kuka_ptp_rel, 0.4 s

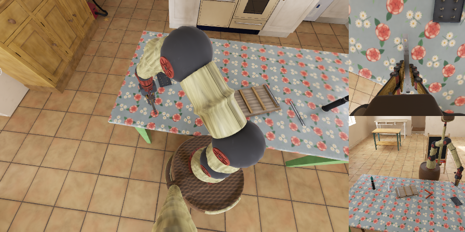R joints -19 6 46 90 1 37 16, 519 173 845, 1 1 -100, 4 -100 -1, 14. Torso joints 168. Base. Camera 33 176 1636, 38 -13 -91, -31 -95 0

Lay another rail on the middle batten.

PTP_REL {A1 8.17, A2 -5.18, A3 1.20, A4 5.90, A5 -0.57, A6 -1.70, A7 -6.95}
GRIP(0.0)
